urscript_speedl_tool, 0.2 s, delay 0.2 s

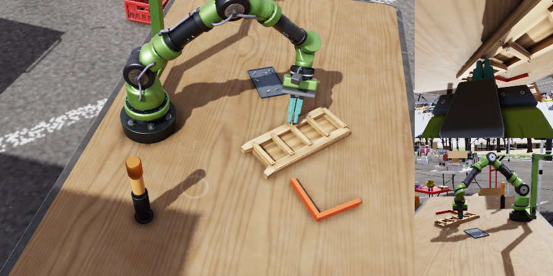R 265 839 843, -11 88 -46, 98 0 -22, 6. Camera 888, 1 74 67, 100 -1 0

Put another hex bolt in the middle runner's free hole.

speedl(in_tool([0.004, 0.001, 0.011, 0.00, 0.00, 0.00]), a=5)
rq_move(241)
